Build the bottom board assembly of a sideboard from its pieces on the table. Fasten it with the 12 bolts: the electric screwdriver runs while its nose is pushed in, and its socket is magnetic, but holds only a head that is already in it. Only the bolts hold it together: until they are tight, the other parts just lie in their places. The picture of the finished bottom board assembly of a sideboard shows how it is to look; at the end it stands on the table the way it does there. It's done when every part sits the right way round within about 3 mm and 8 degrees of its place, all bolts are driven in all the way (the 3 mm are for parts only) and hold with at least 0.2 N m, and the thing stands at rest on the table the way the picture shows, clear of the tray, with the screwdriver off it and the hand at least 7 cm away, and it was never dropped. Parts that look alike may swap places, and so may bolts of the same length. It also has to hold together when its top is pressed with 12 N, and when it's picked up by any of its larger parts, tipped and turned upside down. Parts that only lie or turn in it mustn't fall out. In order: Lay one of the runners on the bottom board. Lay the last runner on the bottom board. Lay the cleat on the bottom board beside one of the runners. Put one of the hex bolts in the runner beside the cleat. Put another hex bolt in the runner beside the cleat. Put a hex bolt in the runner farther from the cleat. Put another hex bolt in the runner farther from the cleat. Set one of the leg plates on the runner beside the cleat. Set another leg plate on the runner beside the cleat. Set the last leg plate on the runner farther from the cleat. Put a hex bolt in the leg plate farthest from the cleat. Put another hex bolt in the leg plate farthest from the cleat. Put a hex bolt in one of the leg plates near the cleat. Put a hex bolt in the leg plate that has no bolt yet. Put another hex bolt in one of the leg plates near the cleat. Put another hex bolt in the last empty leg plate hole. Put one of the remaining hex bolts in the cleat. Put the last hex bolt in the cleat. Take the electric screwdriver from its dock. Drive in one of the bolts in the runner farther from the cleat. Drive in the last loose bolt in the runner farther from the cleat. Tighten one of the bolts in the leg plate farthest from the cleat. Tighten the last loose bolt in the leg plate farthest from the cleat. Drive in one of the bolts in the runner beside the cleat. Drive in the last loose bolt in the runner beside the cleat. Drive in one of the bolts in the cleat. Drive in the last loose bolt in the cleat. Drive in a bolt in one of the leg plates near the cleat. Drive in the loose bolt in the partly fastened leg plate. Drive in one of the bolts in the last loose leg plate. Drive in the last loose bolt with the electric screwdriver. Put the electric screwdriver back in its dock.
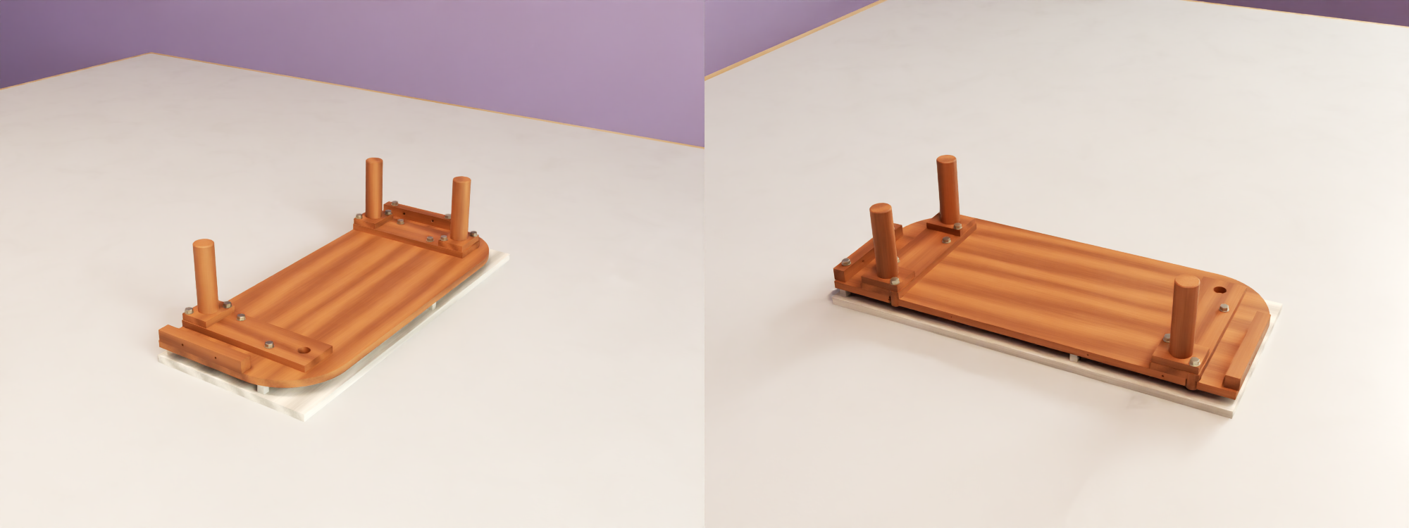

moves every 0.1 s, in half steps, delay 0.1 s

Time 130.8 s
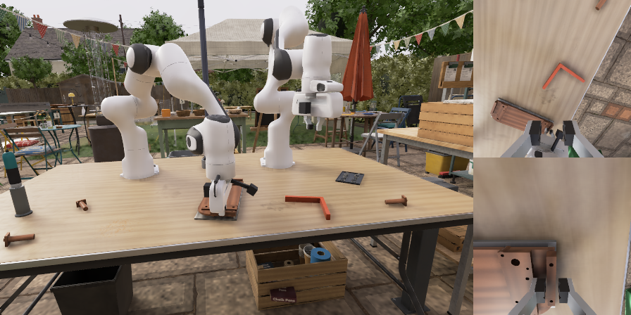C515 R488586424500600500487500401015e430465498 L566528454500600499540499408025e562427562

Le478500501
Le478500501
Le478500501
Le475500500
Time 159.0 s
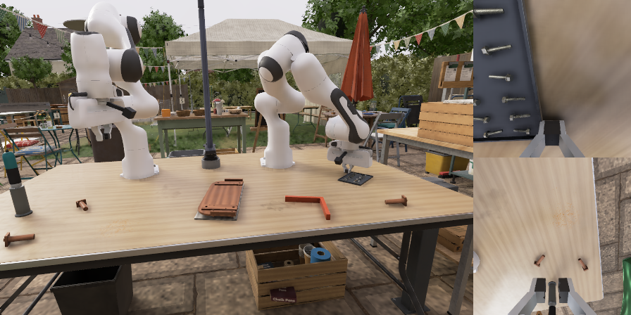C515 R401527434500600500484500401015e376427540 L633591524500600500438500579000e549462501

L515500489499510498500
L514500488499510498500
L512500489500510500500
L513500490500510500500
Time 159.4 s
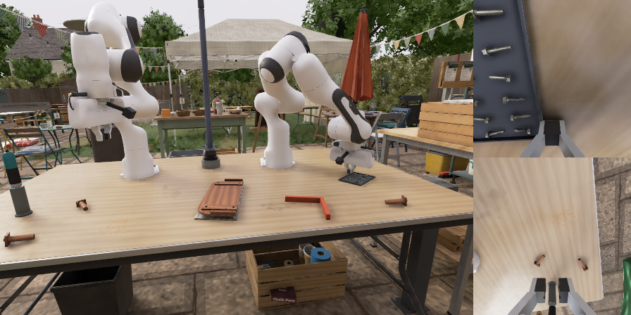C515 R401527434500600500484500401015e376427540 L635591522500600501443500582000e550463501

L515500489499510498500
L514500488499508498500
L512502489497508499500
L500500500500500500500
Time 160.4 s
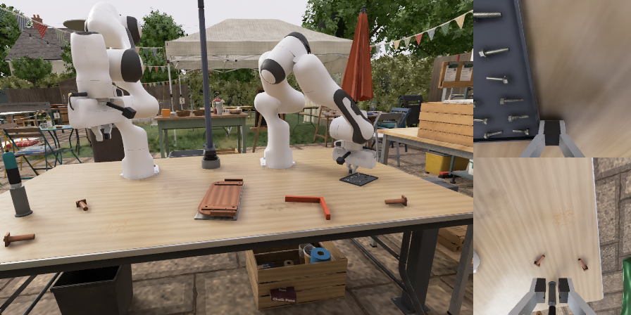C515 R401527434500600500484500401015e376427540 L637591522500600501448500585000e550464500

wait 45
L500500500500502500500
L501500502500508500500
L503500501500518500500
L505500502500524500500
L505500502500530500500
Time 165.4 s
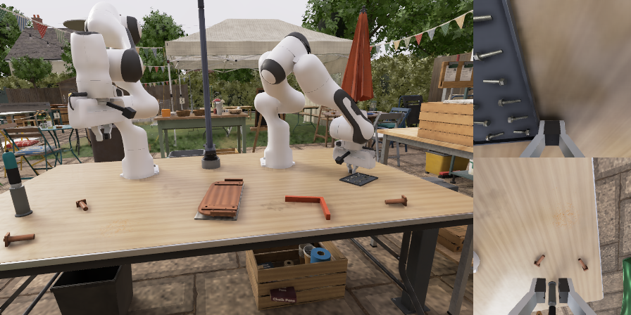C515 R401527434500600500484500401015e376427540 L637591522500600501456500590000e550464500

L505500502500534500500
L505500502500536500500
L506500503500534500500
L507500501500534500500
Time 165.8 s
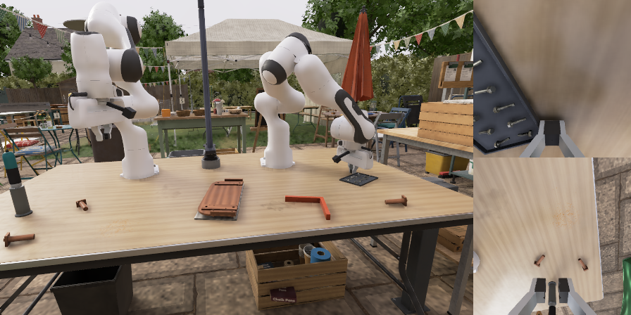C515 R401527434500600500484500401015e376427540 L638591522500600501479499598000e551465499

L511500499500534500500
L511500499499534498500e495514491
L511500499499534498500e486526487
L510500497500534500500
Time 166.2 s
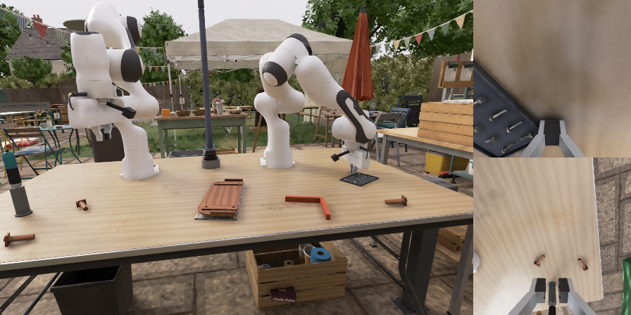C515 R401527434500600500484500401015e376427540 L639591522500600500504500600000e551466499

L510500497500534500500
L510500494499534498500
L510500494499534498500
L510500494499534498500
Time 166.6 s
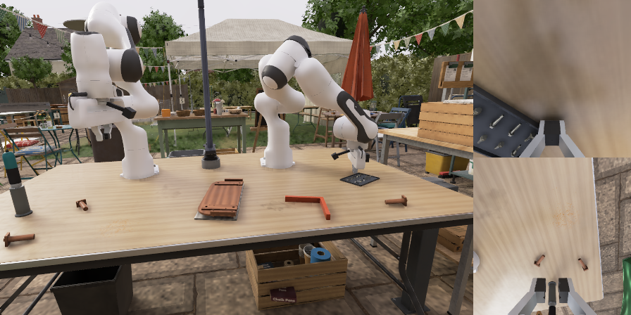C515 R401527434500600500484500401015e376427540 L641590522500600500529499596000e550469497

L509502495500532500500
L509502495502524499500
L509502495502516499500
L509502492499510498500
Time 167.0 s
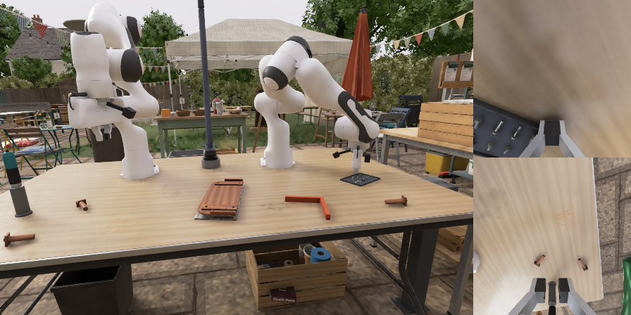C515 R401527434500600500484500401015e376427540 L642590522501600501549499587000e551469497

L509502491499508498500
L509502488500506500500
L509504488500504500500
L509502488497504499500
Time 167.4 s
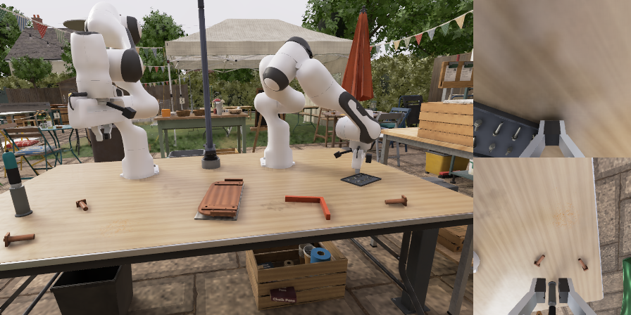C515 R401527434500600500484500401015e376427540 L644590521500600501554499584000e552470496

L508502489497504499500
L508502489500506500500
L508502489500506500500
L507502487499504498500
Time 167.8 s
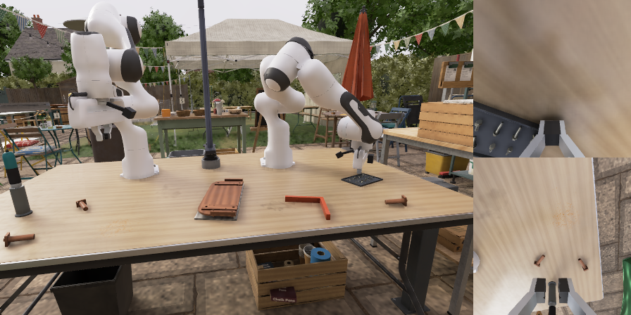C515 R401527434500600500484500401015e376427540 L645590520500600501558499582000e552470496

L509502488499504498500
L508502486500506500500
L508502486500506500500
L507502487497504499500
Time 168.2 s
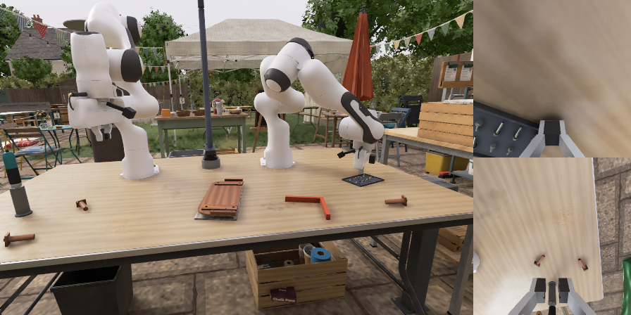C515 R401527434500600500484500401015e376427540 L646590519501600501561499579000e553471496

L507502487497504499500
L508502489500504500500
L507502487500506500500
L507502487499506498500
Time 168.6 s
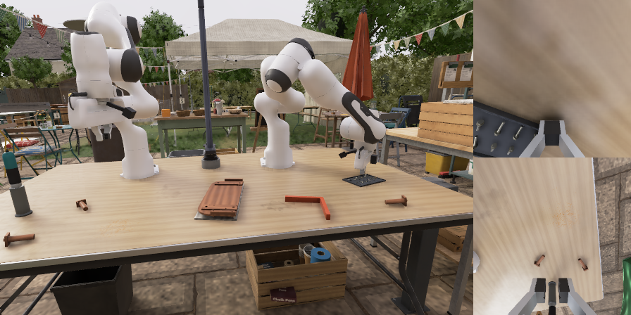C515 R401527434500600500484500401015e376427540 L647590518500600501564499577000e553471495

L508502486499504498500
L507502487500504500500
L507502487498506501500
L507502487497506499500
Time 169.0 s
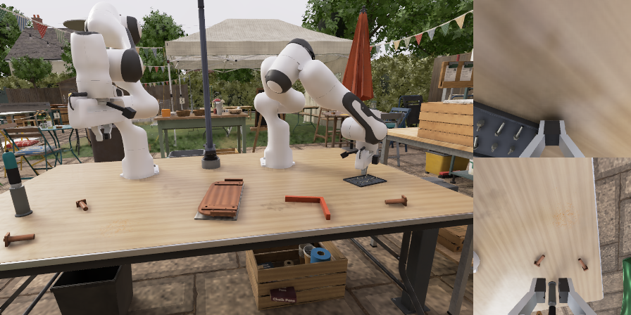C515 R401527434500600500484500401015e376427540 L648590516501600501567499574000e554472495

L508502486499504498500
L507500487500504500500
L507502487500506500500
L507502487499506498500
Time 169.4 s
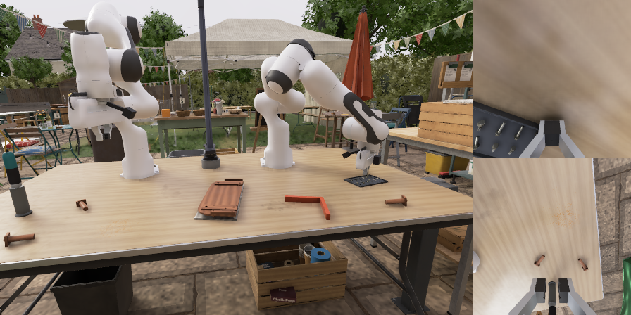C515 R401527434500600500484500401015e376427540 L650590515500600501570499571000e554472495

L507504487497504499500
L505504488498504501500
L500500500500500500500
L497500502500500500500
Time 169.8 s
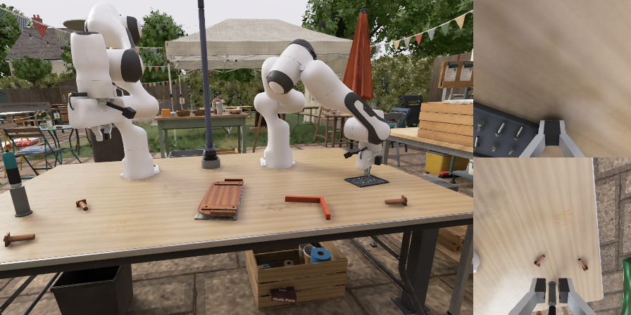C515 R401527434500600500484500401015e376427540 L651590514500600501573499568000e555473495

hold
hold
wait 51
L497502499499502498500
hold
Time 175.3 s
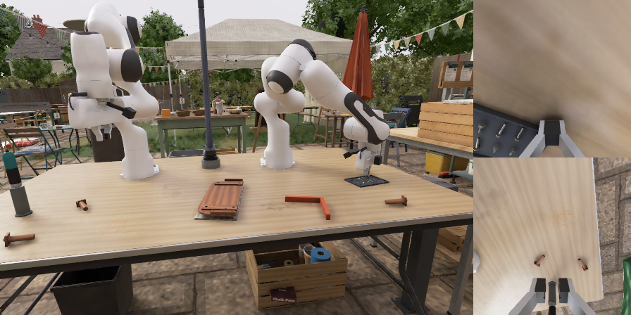C515 R401527434500600500484500401015e376427540 L650590514500600501573499569000e555473495

L498498501
L500490504
L498482505
L498474505
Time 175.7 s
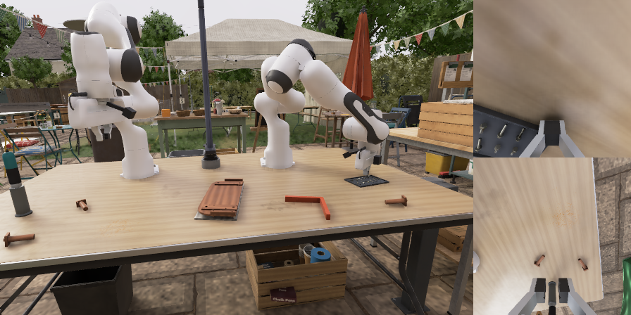C515 R401527434500600500484500401015e376427540 L650590514501600500573499568000e554472495

L500470504501500502514
L500470504501500502511
L500476500
L500484500
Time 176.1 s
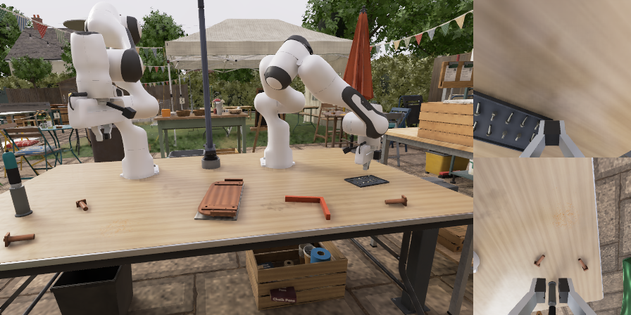C515 R401527434500600500484500401015e376427540 L650584515501600500573499568003e552468497

L500492500
hold
hold
hold
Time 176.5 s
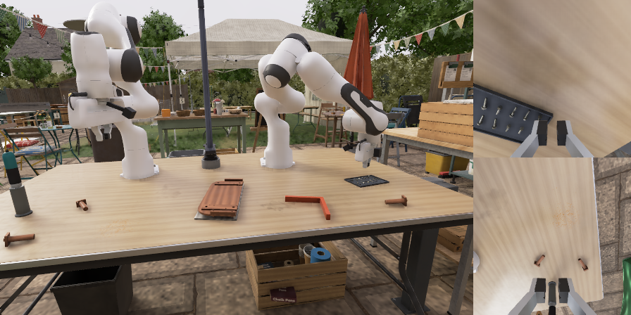C515 R401527434500600500484500401015e376427540 L650582515501600500573499568011e551467498

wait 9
L500498496
L497490483498504501500
L494476464495506503500
L491462448491510505500e487464526
L485448433490512506500
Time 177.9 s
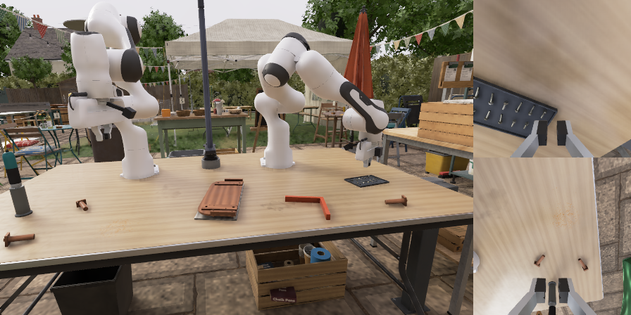C515 R401527434500600500484500401015e376427540 L649579512500600499575501566011e550465499

L477436421486516508500e483442547
L467424413485518511500e485434559
L461414414486520515500e491428569
L454406418486522517500e496428578
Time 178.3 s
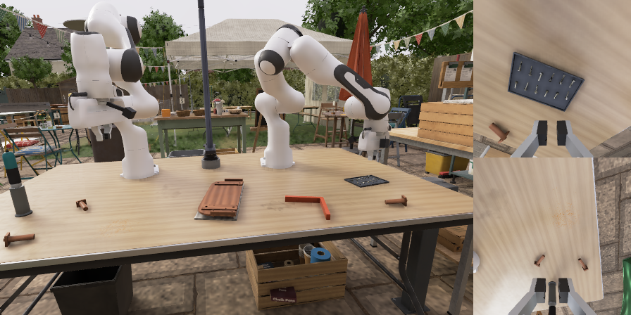C515 R401527434500600500484500401015e376427540 L645567496494599490581511557011e547454509

L451400429487522519500e507426590
L447402443489522522500e521428598
L447408459491522525500e540434604
L452420479495524528500e560442606
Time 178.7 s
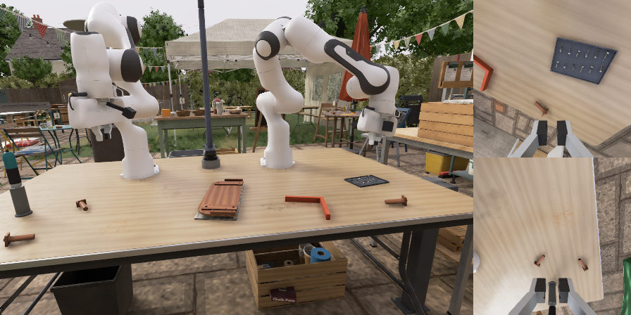C515 R401527434500600500484500401015e376427540 L635546481480596483587526543011e547439527

L457438497501524530500e580454602
L466460512508524530500e600468593
L476482518513522532500
L491502517517520527500e626502560
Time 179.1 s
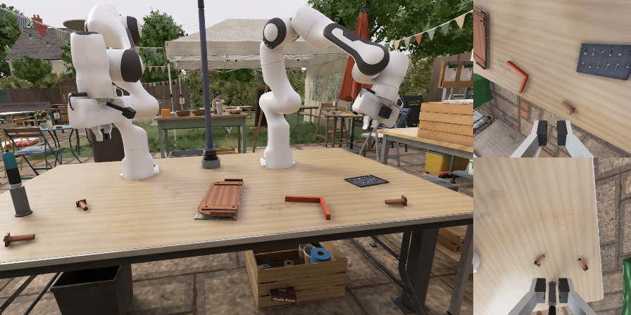C515 R401527434500600500484500401015e376427540 L625533479459590488586543528011e561429547

L504514507522518520500e625516540
L515530498527516512500e619530511
L522540490529514507500e603538488
L527554487532510500500e590546468
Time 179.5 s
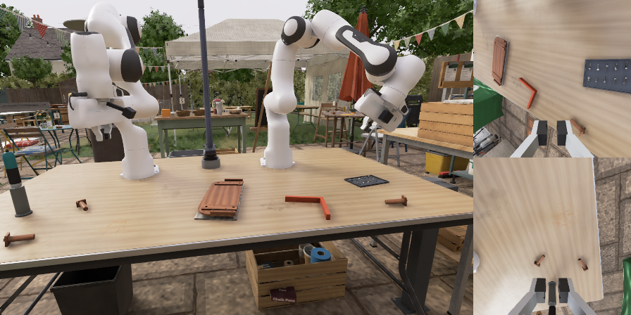C515 R401527434500600500484500401015e376427540 L626535481446584507582551525011e585432555

L528568489534510495500e577550454
L528578493536510491500e564554443
L527582499537510488500
L525584500537512484500e540558432
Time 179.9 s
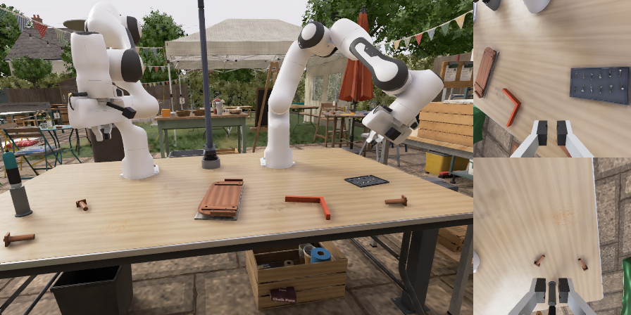C515 R401527434500600500484500401015e376427540 L632549479448580530585543531011e602442547

L524582502538512481500
L521576504537512479500e515554429
L523570508532510480500
L520558507527512478500e498542444
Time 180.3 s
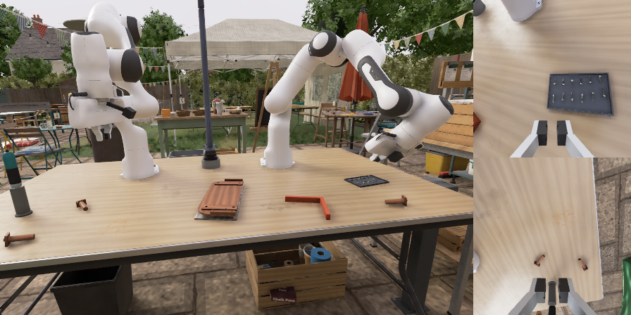C515 R401527434500600500484500401015e376427540 L637566480460574555591524534011e609454533

L518548508523512480500
L514536504520510482500
L514528504515508487500e493524467
L510518501510506490500
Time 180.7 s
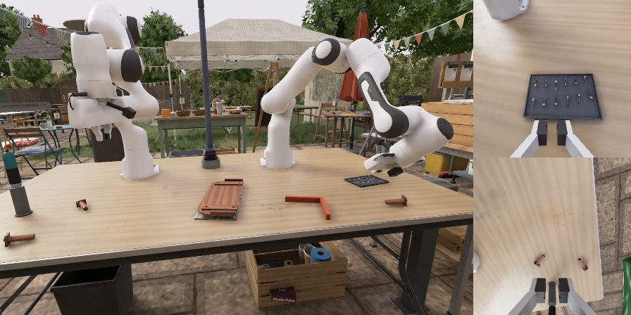C515 R401527434500600500484500401015e376427540 L640576482474567570595506530011e609462523

L504510500
L503504501501502497500
hold
hold
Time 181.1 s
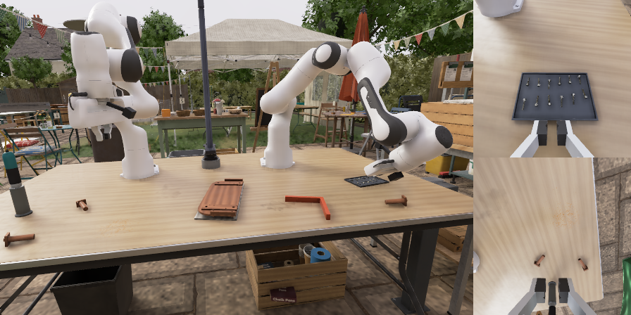C515 R401527434500600500484500401015e376427540 L642579482479565573596500527011e608465520

hold
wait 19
L499500503
L498504505500498500500
L496512509500494500500
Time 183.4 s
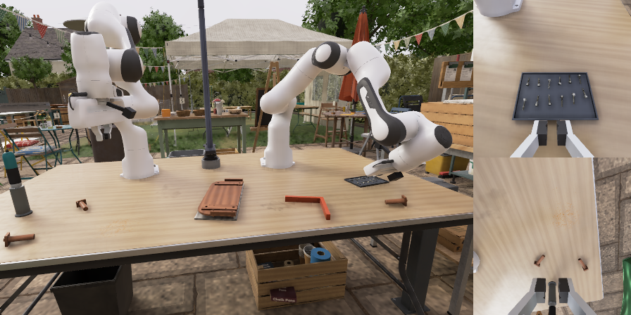C515 R401527434500600500484500401015e376427540 L642579482480565573596500527011e608464520

L492522518500488500500
L489528525501486502500
L488530527501486502500
L489528525500490500500
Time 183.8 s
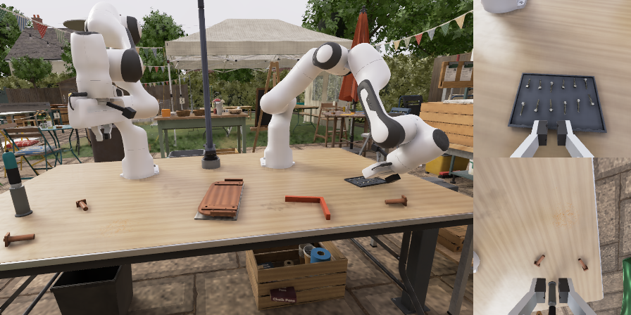C515 R401527434500600500484500401015e376427540 L640583485474564572594500534011e610465521

L493522520500494500500
L494514515
L496510509
L497504506
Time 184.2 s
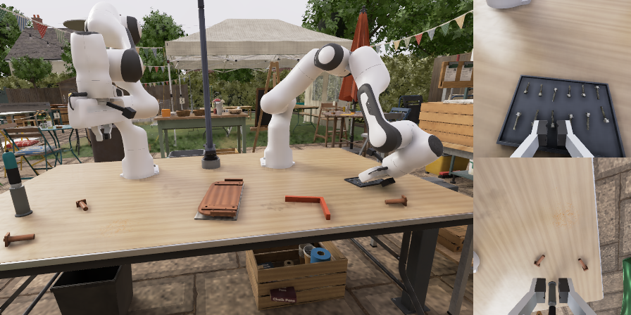C515 R401527434500600500484500401015e376427540 L638588490470564571592500538011e611466522

L497502504
hold
hold
L500500500500500500489
hold
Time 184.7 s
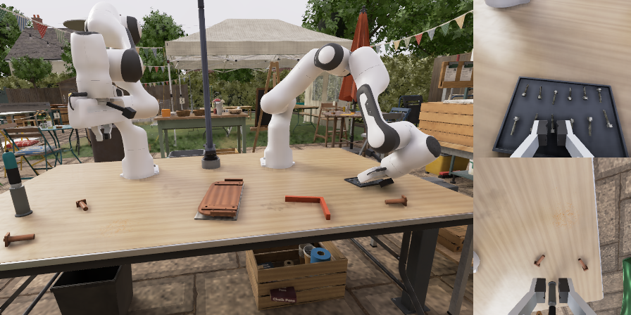C515 R401527434500600500484500401015e376427540 L638588491471564571592500538011e611466522

hold
hold
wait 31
L500498500
L500496500
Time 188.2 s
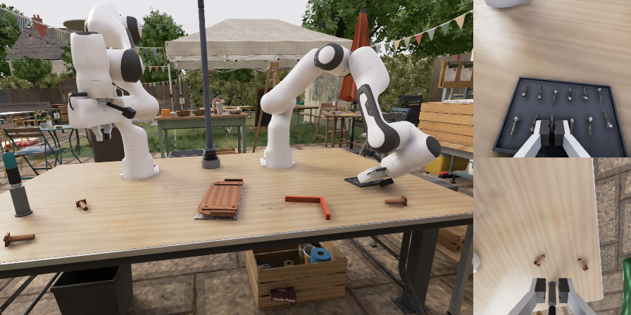C515 R401527434500600500484500401015e376427540 L638588491471564571592500538006e611466522

L500490500
L498482501
L493470499
L481458495497500499500
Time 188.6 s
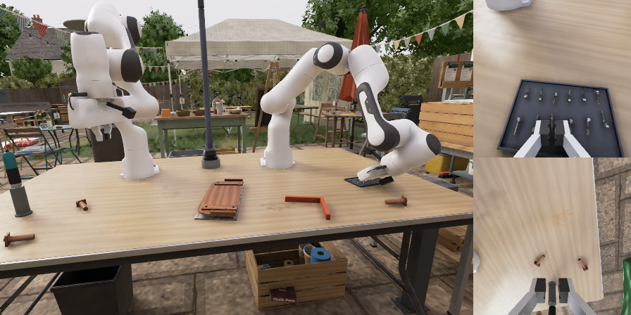C515 R401527434500600500484500401015e376427540 L637586491471564571592500538006e610464522

L465450487496500500500
L448448481492500502500
L430450477488500502500
L419454474482502501500
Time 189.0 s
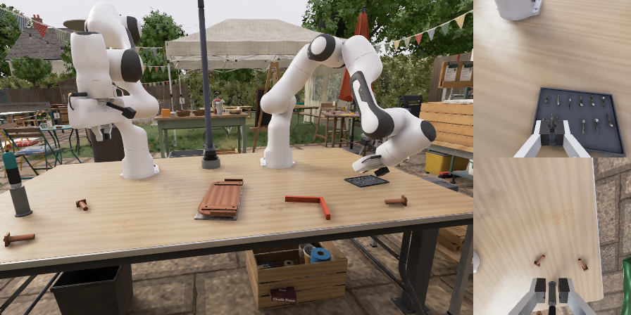C515 R401527434500600500484500401015e376427540 L629576488470567568593502538006e605456525

L410460470476504502500
L406468468472504504500
L403472467470502503500
L403474467470502503500
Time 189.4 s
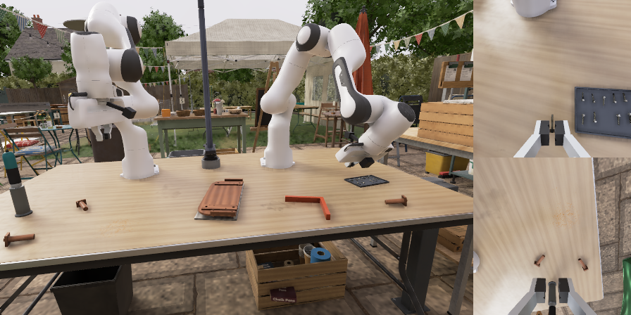C515 R401527434500600500484500401015e376427540 L610568481471577557593510534006e594445531

L402476468469504502500
L404482472470504501500
L405488471470504501500
L403492467469504502500
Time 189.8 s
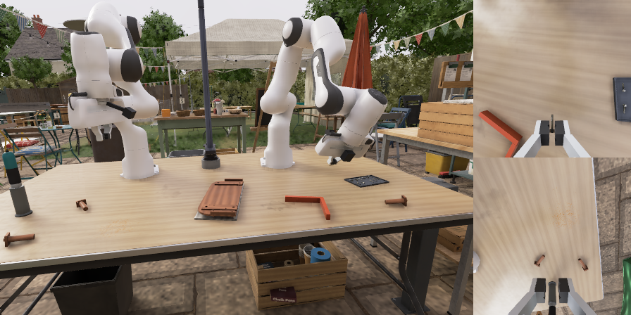C515 R401527434500600500484500401015e376427540 L590564475472587540594517529006e582436537

L400494465469506502500
L400494465468506500500
L400494465468506500500
L401494466468506500500
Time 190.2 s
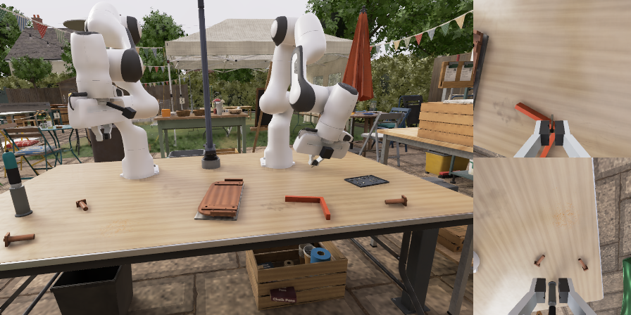C515 R401527434500600500484500401015e376427540 L570562468474594521595522520006e571432541

L399496467469506499500
L398496466469506499500
L395498465469506497500
L395500465469506497500e493506483
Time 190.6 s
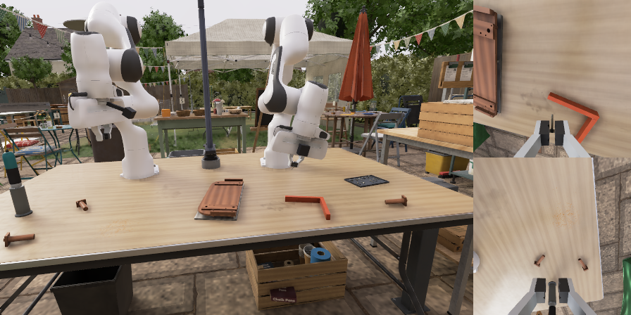C515 R401527434500600500484500401015e376427540 L549561461475597502596524511006e563430543

L395502465469506499500
L398504466469506499500
L402504468471506498500
L410506470473506497500
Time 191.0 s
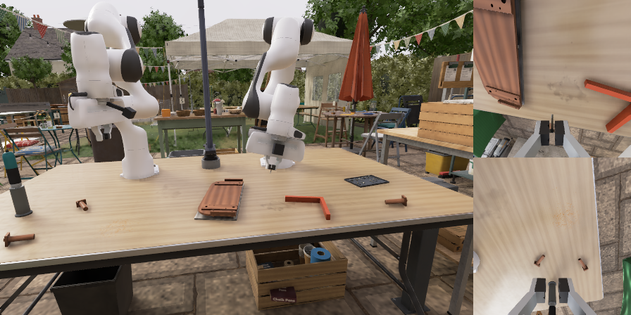C515 R401527434500600500484500401015e376427540 L528561454478596483597523502006e561432538

L417506471474506499500
L423508472476504498500
L428508474477504497500
L429508476477504497500
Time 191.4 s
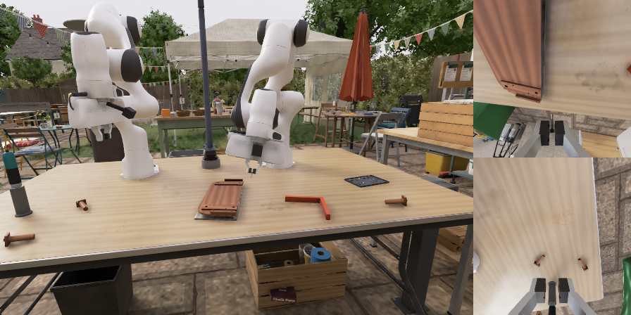C515 R401527434500600500484500401015e376427540 L511563448479592468598521495006e554436531

L426512475476504495500
L421516473476504495500
L416520474478504494500
L417524475481502495500
